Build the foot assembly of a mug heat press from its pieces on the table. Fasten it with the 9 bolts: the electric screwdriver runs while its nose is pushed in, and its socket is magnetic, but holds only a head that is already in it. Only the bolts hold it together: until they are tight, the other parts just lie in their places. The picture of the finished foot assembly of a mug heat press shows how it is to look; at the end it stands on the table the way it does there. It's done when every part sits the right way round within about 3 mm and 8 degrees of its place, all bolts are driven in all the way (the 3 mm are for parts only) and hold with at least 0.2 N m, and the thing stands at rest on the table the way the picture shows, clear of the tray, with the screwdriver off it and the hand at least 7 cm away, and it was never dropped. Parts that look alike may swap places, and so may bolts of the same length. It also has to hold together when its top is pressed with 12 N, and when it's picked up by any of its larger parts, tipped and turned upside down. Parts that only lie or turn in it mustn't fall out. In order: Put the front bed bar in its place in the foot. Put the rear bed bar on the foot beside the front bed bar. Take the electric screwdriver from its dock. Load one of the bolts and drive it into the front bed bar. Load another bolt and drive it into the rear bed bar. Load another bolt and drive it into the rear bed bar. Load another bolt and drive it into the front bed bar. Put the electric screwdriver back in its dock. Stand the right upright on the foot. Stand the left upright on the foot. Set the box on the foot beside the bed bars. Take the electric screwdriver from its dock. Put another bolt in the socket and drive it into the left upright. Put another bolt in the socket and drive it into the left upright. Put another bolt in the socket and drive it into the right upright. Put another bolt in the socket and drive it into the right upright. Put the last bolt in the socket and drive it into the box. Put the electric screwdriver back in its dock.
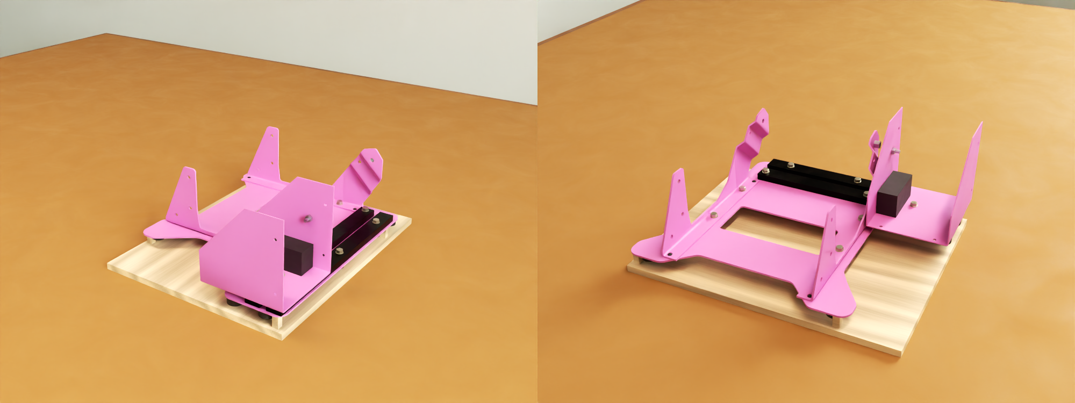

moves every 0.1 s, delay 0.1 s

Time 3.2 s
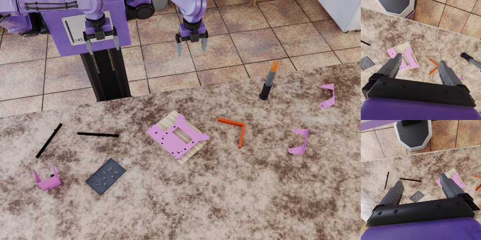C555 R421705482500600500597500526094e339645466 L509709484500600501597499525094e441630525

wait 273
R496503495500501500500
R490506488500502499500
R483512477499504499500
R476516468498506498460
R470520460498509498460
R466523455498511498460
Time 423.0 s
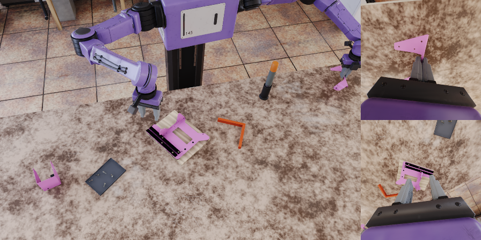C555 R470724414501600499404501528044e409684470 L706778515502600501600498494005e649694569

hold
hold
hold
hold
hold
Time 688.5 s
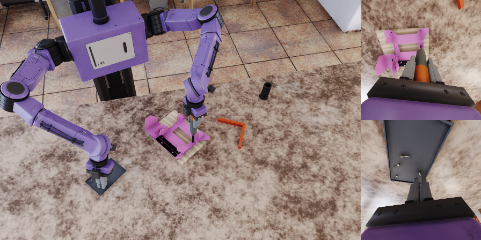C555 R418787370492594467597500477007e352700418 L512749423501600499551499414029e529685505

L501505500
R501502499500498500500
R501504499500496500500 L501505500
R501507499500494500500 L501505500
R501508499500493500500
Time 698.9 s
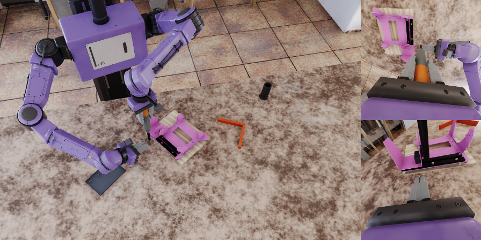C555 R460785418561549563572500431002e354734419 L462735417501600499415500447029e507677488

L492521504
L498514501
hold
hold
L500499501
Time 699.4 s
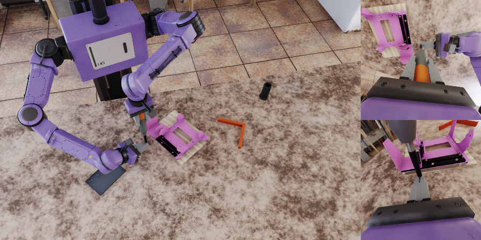C555 R460785418561549563572500431002e354734419 L460740418500600499412499452029e508679487

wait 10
L500499501
L501500503
L501501504
L502502504
L501502503
L501503501
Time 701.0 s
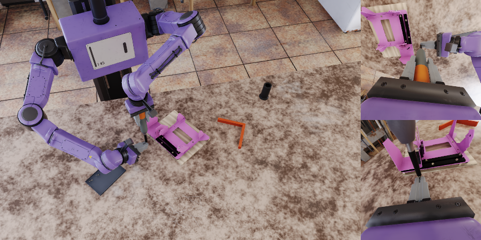C555 R460785418561549563572500431002e354734419 L461741419500600499412499452029e509679488

L500503501
L500503500
L499502500
L500499501
L500498501
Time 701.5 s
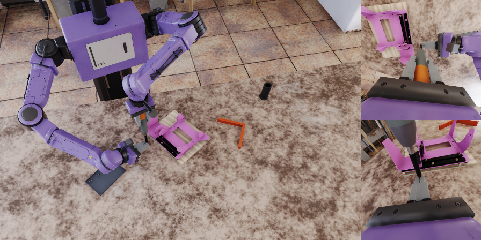C555 R460786418561549563572500431002e354734419 L461742419500600499412499452029e509680488

hold
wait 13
L499499500
L499500499
hold
L499501499
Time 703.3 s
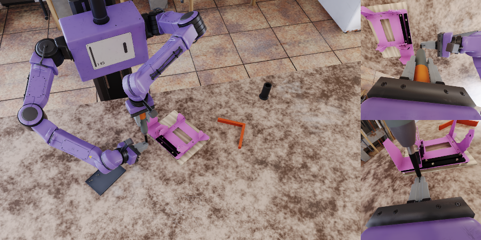C555 R460785418561549563572500431002e354734419 L461742419500600499412499452029e509680488

L499501499
hold
L499501499500500500500
hold
L499500500
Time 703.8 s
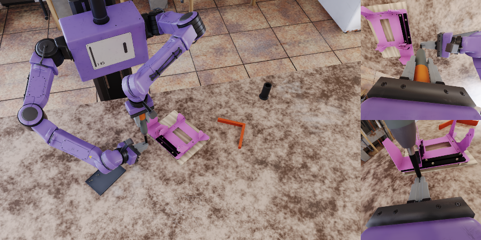C555 R460786418561549563572500430002e354734419 L461743419500600499412500452029e509680487

hold
L500500501499488500500
L500500501499467500500
R500498500 L501500501499446500500
L500500501500433500500
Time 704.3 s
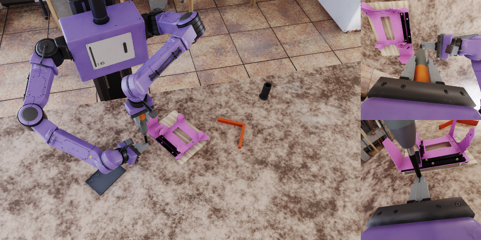C555 R460786418560549563572500431002e354734419 L460742419501600499418500442029e509680487

L500499501500429500500
L499499501500427500500
L499499501500427501500
L499500502500427500500
L500499502500439501500
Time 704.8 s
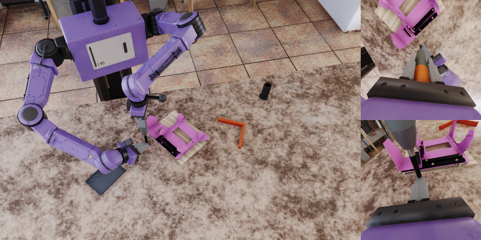C555 R460785418561549563572500431000e354734419 L460743419501600499499499400029e509680487

L499500501500460500500
hold
hold
hold
L500499501
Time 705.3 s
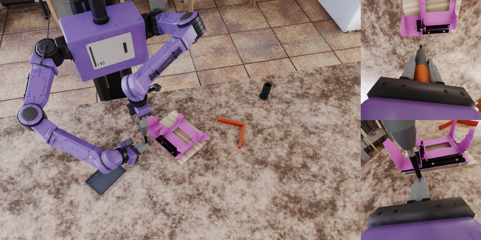C555 R460785418560549563572500431001e354734419 L460743419501600499551498414029e509680487

Le504507499
hold
hold
hold
hold
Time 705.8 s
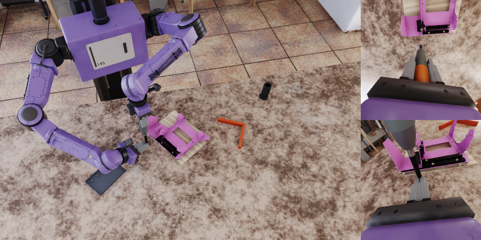C555 R460785418561549563572500431002e354734419 L460743419501600499552498414029e510682487

R500500501500500500514
hold
hold
hold
hold
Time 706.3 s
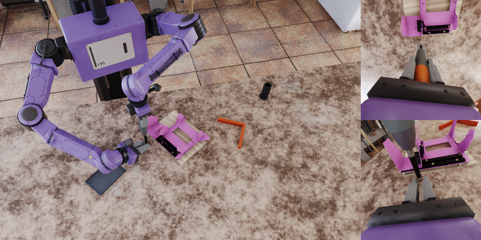C555 R460785418561549563572500431016e354734419 L460743420501600499552499414029e510682487

hold
hold
hold
hold
hold
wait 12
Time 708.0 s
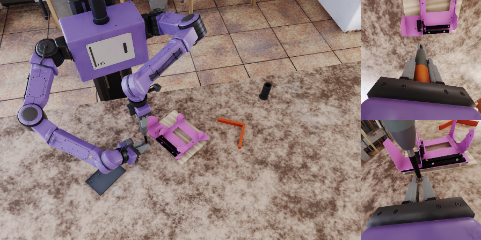C555 R460785418561549563572500431016e354734419 L460743420501600499552499414029e510682487

hold
hold
hold
hold
hold
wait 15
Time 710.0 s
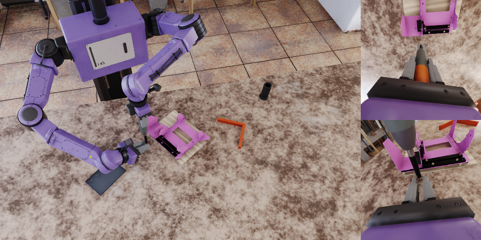C555 R460785418561549563572500431016e354734419 L460743420501600499552499414029e510682487

hold
hold
hold
hold
hold
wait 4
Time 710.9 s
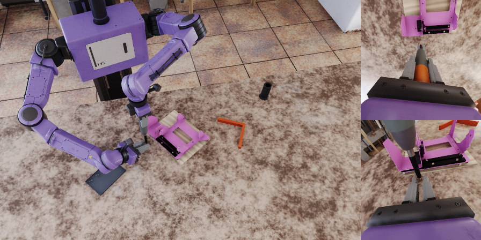C555 R460785418561549563572500431016e354734419 L460743420501600499552499414029e510682487

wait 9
R496497496499500500500
R489493490498499500500
R482491484491497502500 L502493500
R477491481481492504495 L504483500
R474494480471488506500 L516474497
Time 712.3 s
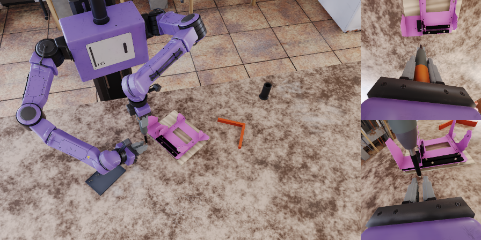C555 R456784415559552561573497432013e352730418 L460742419501600499552499414029e510681487

R474495480465483507500 L531469494499500501500
R474498480463480509500 L547468491
R475499481462478511500 L557470489
R476500481464477514500 L564471490
R476500481465475515500 L566473492
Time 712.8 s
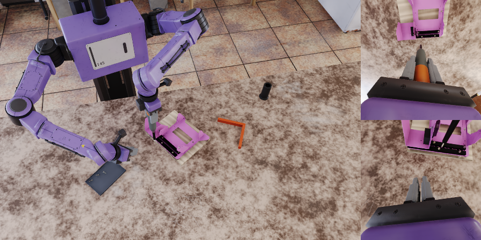C555 R446782407539582541588479457011e350716417 L475731417500600499552499414029e514678493

R476500481467474517500 L567478496500500499500
R476499481468472519500 L567486499
R477498481470471516500 L554504501
R477497481473469512500 L535526502
R477496481476466504500 L515542501
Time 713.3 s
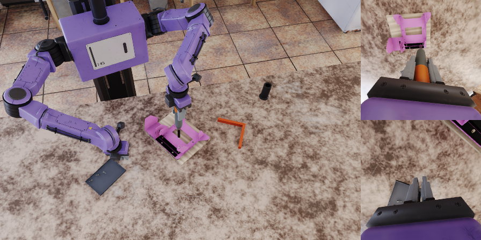C555 R437782400510599509599490500011e354703417 L500726415500600499552499414029e519678497

R476495482479463496500 L503547500
R476495481481462491500 L499541500
R477494481482461489500 L498532500
R477495480481463489500 L498522501
R477496480481465490500
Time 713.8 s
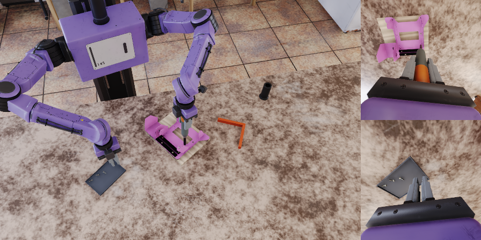C555 R428780392518597486586491551011e339701421 L502742415501600499552499414029e523685497

R478502482482470492500
R480509484483475494500
R485516489487482496500
R491520493
R496518497
